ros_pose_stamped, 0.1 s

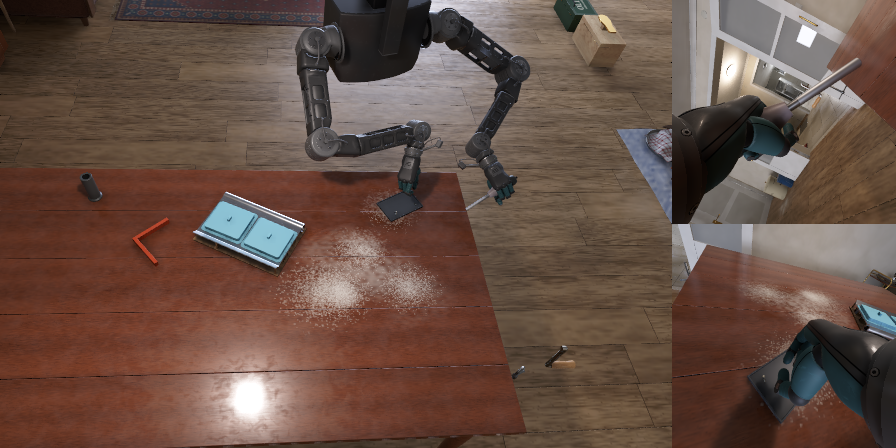R 436 12 62, 21 17 -96, 63 -77 0, 3, tips 17 34 106, 18 60 108, 6 43 74, -10 40 66. L 617 278 119, 58 38 -72, -82 28 -50, 0, tips 36 -61 104, 19 -34 73, 5 -33 72, -9 -30 66. Base. Camera 1385 -773 1419, -53 28 -80, 36 93 8
right_pose: {position: {x: 0.4358, y: 0.0125, z: 0.0617}, orientation: {x: -0.932, y: -0.334, z: -0.131, w: 0.047}}
right_gripper: {position: 0.0025}
right_thumb: {thumb_x: 0.0174, thumb_y: 0.0341, thumb_z: 0.1064}
right_index: {index_x: 0.0180, index_y: 0.0600, index_z: 0.1082}
right_middle: {middle_x: 0.0060, middle_y: 0.0432, middle_z: 0.0741}
right_ring: {ring_x: -0.0100, ring_y: 0.0397, ring_z: 0.0663}
left_pose: {position: {x: 0.6166, y: 0.2777, z: 0.1193}, orientation: {x: -0.598, y: 0.710, z: -0.044, w: 0.368}}
left_gripper: {position: 0.0000}
left_thumb: {thumb_x: 0.0359, thumb_y: -0.0613, thumb_z: 0.1036}
left_index: {index_x: 0.0194, index_y: -0.0342, index_z: 0.0726}
left_middle: {middle_x: 0.0052, middle_y: -0.0332, middle_z: 0.0717}
left_ring: {ring_x: -0.0087, ring_y: -0.0299, ring_z: 0.0658}
base: {forward: 0.0000, left: 0.0000, turn_left: 0.000}

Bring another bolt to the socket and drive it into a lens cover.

right_pose: {position: {x: 0.4368, y: 0.0117, z: 0.0288}, orientation: {x: -0.932, y: -0.334, z: -0.132, w: 0.047}}
right_gripper: {position: 0.0024}
right_thumb: {thumb_x: 0.0175, thumb_y: 0.0347, thumb_z: 0.1064}
right_index: {index_x: 0.0180, index_y: 0.0597, index_z: 0.1079}
right_middle: {middle_x: 0.0059, middle_y: 0.0432, middle_z: 0.0742}
right_ring: {ring_x: -0.0100, ring_y: 0.0397, ring_z: 0.0656}
left_pose: {position: {x: 0.6172, y: 0.2778, z: 0.1205}, orientation: {x: -0.599, y: 0.711, z: -0.045, w: 0.367}}
left_thumb: {thumb_x: 0.0345, thumb_y: -0.0640, thumb_z: 0.1022}
left_index: {index_x: 0.0205, index_y: -0.0441, index_z: 0.0565}
left_middle: {middle_x: 0.0046, middle_y: -0.0433, middle_z: 0.0568}
left_ring: {ring_x: -0.0096, ring_y: -0.0411, ring_z: 0.0541}
